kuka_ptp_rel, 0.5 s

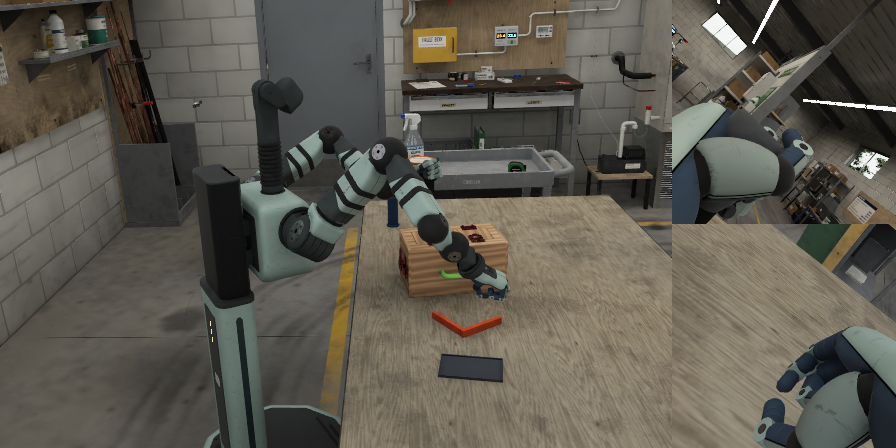R joints 146 19 -70 107 -58 -4 -2, 403 -523 142, 14 26 -96, 87 -50 0, 2, tips 15 29 90, 15 51 92, 5 37 62, -8 34 56. L joints 121 5 53 102 -48 41 13, 463 -202 387, -11 -95 31, -98 5 -21, 0, tips 33 -54 86, 17 -30 64, 4 -28 60, -8 -26 55. Torso joints 598. Base. Camera -539 -1699 892, 39 85 -34, 90 -43 -5

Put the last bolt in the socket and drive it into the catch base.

R: GRIP(2.2)
L: PTP_REL {A1 -1.08, A2 -0.27, A3 -0.84, A4 -0.27, A5 -1.69, A6 -0.26, A7 -1.37}
